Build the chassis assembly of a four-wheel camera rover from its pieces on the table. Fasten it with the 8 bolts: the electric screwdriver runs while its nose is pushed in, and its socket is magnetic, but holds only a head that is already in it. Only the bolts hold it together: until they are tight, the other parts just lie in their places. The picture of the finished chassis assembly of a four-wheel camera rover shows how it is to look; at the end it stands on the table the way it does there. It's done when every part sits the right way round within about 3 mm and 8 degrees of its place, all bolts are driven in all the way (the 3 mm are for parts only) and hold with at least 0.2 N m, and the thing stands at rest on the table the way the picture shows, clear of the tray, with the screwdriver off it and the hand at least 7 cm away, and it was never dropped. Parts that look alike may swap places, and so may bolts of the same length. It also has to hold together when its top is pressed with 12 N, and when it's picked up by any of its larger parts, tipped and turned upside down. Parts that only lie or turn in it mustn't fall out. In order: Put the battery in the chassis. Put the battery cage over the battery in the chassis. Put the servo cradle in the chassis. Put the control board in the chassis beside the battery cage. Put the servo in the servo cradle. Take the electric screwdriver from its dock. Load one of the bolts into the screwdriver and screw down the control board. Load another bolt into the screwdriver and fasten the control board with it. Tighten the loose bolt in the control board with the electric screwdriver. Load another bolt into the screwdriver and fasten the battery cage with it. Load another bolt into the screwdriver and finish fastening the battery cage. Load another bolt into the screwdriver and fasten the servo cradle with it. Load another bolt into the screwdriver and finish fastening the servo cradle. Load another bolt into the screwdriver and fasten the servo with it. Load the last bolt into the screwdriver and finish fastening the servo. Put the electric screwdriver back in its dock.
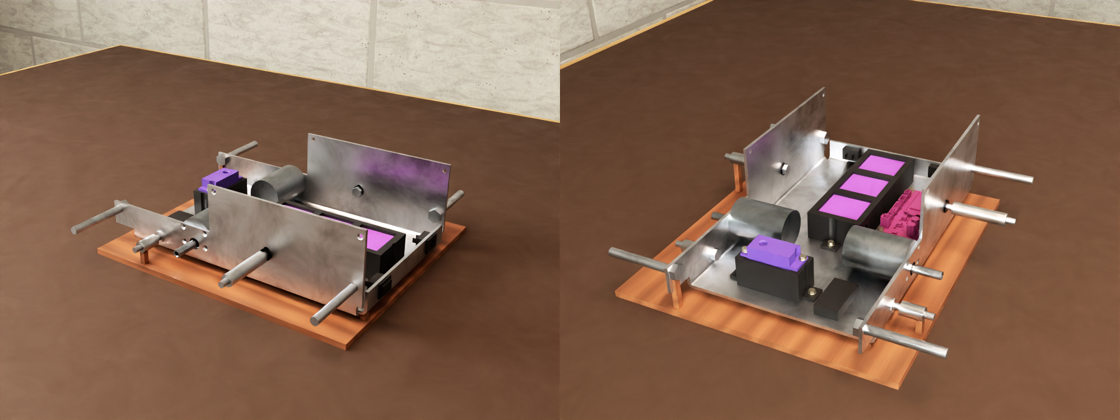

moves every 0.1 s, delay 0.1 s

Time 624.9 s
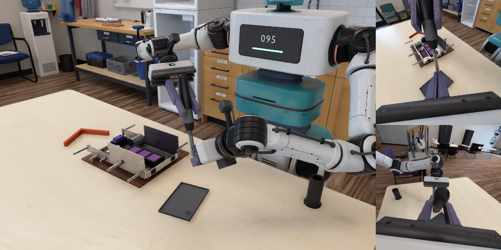C525 R503578437535549420408501460029e460561562 L506613431461565565587503549002e601592402

hold
hold
hold
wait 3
L501501499
L502502496500500500503
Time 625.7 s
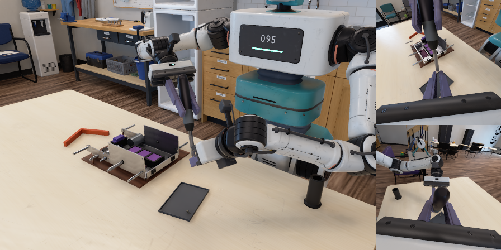C525 R503578437535550421408501460029e460561561 L506613430461565565587503549009e601592402

R497499503 L503504492498500498500
R492500506 L504506489495499496500
R482501512502500501500 L502511488491498493500
R474500519503501501500 L500516487487498490500
R466500525504501501500 L498519486483498487500
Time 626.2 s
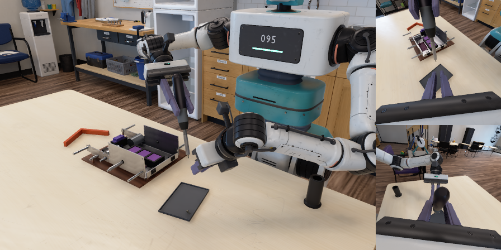C525 R496578442535552422408501460029e461557568 L507618424467576556586500551012e599588400

R462502529504501502500 L497520486480497485500
R463502533504501502500 L495521485479496485500
R466503537505502502500 L495521485479496486500e472481502
R470503540505502502500 L496520486479496486500
R473504542505501502500 L497518486480496487500
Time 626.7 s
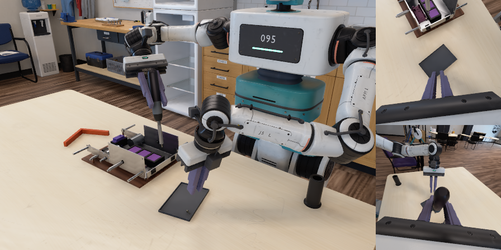C525 R475580463531560426407501463029e469544585 L505630416491598517582498558012e585579400

R474503542505501502500 L498518489483497490500
R473501542506501502500 L498519491487498493500
R472501542506501502500e518482516 L499519495493499496500
R470502540505501502500 L500518498497499498500
R468503539505501502500 L500514499
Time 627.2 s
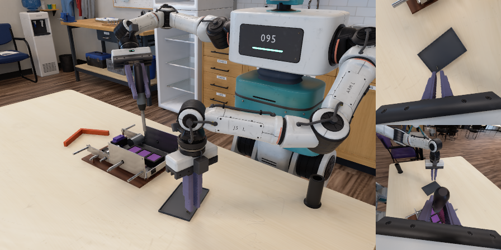C525 R460582485527568431406502465029e480531596 L504639412501600500580499561012e577578405

R467504538506502502500 L499508500
R468505537505502503500 L500504500
R470507536505501502500
R473509532504501502500
R477511525504501501500
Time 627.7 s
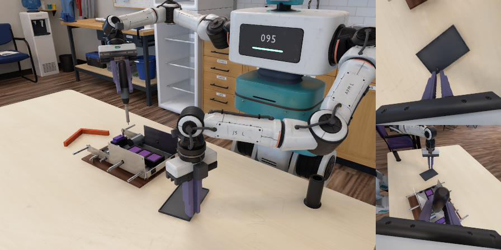C525 R445585503523573436406501467029e483528598 L504641412501600500580499560012e577579406

R484515518503501501500
R490519511
R495521505501500501500
R498520502
R500515501
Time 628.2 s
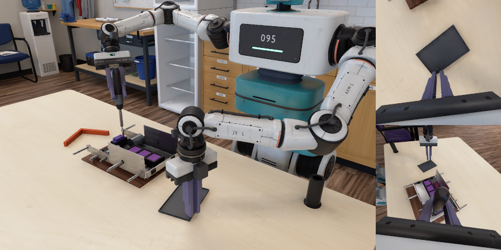C525 R439596509522576438405501467029e482529597 L504641412501600500580499560012e577579406

R500508500
R500503500
hold
R500499500
L500500500
hold
